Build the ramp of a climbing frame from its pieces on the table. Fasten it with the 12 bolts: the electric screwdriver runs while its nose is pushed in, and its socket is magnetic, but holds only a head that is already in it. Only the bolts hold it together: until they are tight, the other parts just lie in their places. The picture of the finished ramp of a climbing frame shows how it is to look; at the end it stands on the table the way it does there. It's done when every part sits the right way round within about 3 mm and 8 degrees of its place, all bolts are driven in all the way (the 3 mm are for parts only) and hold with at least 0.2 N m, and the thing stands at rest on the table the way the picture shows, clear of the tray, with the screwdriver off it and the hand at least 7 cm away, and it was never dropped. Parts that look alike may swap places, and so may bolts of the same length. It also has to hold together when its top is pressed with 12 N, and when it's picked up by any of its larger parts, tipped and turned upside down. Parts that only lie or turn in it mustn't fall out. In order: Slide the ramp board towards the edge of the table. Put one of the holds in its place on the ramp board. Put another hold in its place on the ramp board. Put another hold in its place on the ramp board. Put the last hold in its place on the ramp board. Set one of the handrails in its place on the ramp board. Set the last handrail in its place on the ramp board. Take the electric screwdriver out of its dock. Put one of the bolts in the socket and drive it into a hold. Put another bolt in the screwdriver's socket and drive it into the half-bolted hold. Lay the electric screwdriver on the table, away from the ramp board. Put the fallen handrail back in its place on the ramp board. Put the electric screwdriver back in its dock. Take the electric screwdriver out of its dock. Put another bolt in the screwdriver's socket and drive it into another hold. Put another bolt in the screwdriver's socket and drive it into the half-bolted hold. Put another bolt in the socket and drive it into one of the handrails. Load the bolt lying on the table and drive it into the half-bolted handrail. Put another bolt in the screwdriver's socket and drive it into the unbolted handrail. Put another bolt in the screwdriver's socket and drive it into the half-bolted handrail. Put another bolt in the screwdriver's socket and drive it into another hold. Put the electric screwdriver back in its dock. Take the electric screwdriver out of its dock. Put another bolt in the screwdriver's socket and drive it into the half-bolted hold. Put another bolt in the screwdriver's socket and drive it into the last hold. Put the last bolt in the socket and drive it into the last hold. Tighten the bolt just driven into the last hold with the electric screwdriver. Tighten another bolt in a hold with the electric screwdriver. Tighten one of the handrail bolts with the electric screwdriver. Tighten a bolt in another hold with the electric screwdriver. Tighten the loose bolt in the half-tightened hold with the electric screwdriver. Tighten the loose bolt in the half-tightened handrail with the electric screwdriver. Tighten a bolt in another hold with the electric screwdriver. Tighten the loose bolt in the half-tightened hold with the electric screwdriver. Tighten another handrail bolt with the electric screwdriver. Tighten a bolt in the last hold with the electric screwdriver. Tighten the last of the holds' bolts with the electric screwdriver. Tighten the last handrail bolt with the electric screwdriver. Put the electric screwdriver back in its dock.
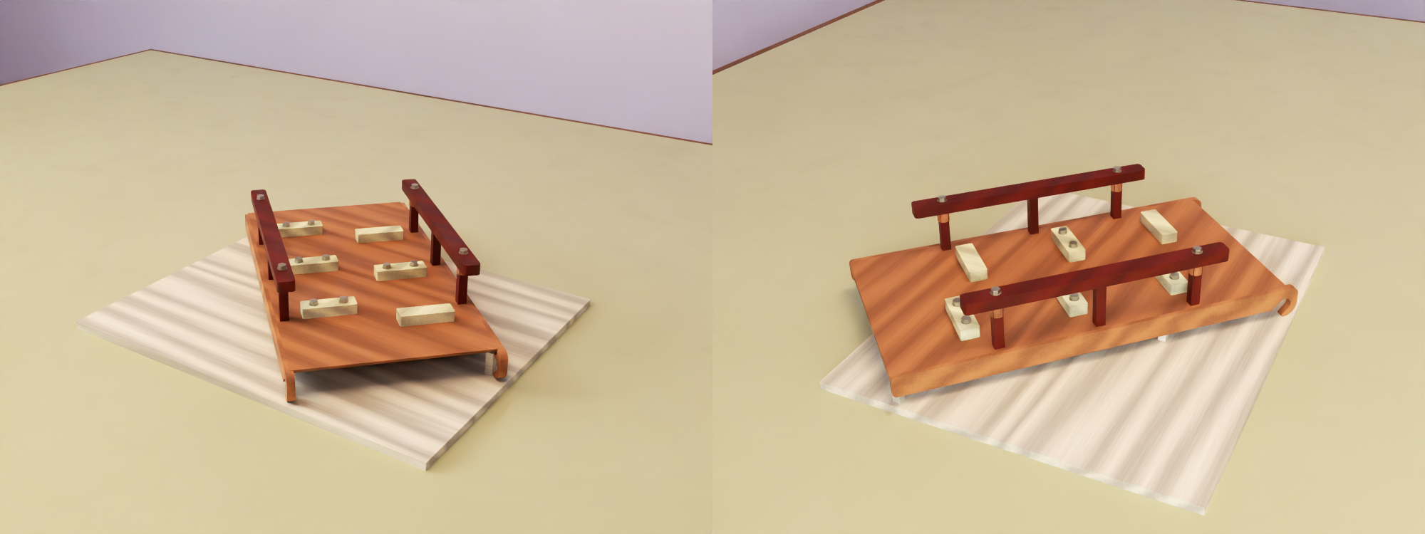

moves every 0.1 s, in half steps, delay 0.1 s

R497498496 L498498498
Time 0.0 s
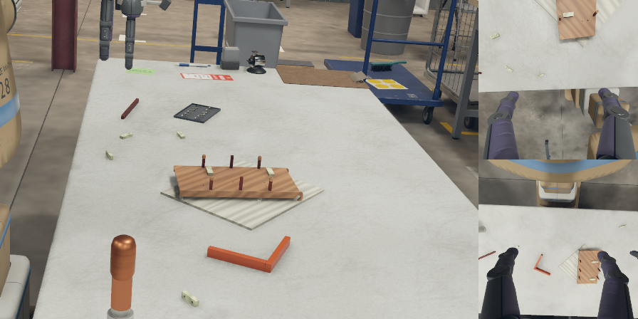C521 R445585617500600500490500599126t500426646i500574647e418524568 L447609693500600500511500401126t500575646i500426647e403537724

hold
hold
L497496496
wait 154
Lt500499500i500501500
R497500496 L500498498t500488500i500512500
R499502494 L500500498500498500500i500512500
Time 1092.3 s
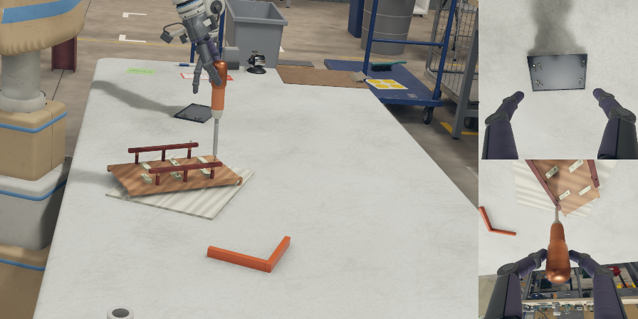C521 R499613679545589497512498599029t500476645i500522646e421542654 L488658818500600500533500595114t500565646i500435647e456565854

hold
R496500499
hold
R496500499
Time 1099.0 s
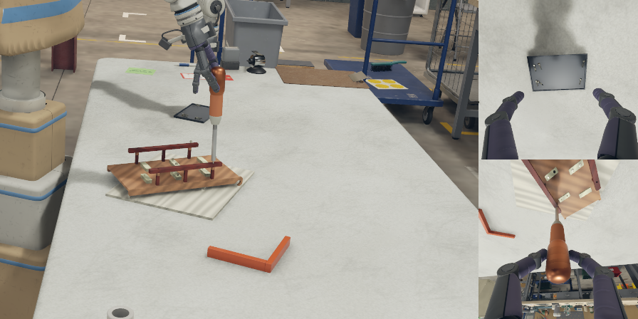C521 R498617679545589497512497599029t500476645i500522646e421545653 L488658818500600500533500595114t500565646i500435647e456565854

hold
hold
hold
hold
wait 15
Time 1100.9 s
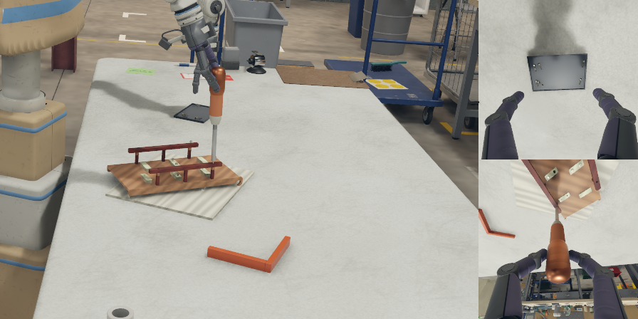C521 R498617679545589497512497599029t500476645i500522646e421545653 L488658818500600500533500595114t500565646i500435647e456565854

hold
hold
hold
hold
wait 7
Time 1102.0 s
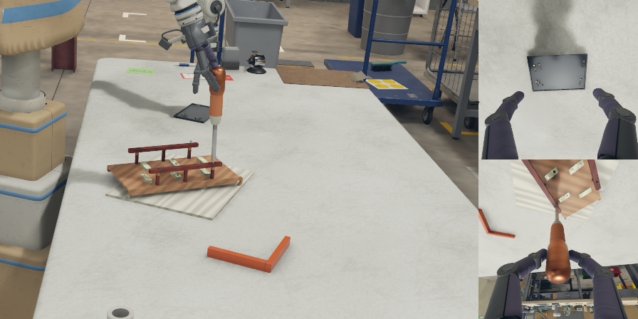C521 R498617679545589497512497599029t500476645i500522646e421545653 L488658818500600500533500595114t500565646i500435647e456565854

hold
R498498498
R498502498
R495504497
R495508497
R495508497 L498496498
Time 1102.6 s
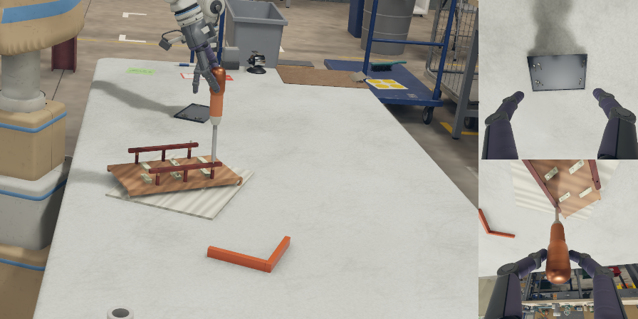C521 R498617679545589497512497599029t500477645i500522646e421545653 L488657818500600500533500595114t500565646i500435647e456565854

R496506499t500523491
hold
R496506499
R496506499
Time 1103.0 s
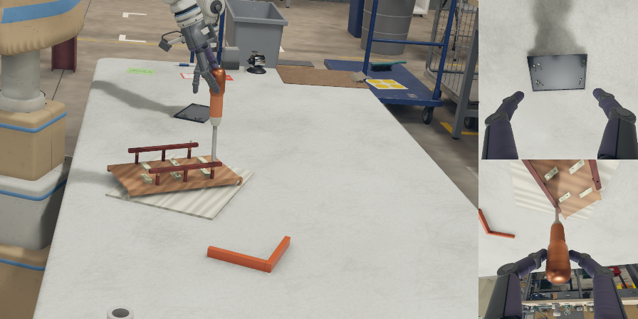C521 R498618679545589497512497599029t500476645i500522646e421545653 L488657818500600500533500595114t500565646i500435647e456565854

hold
hold
hold
R496506499
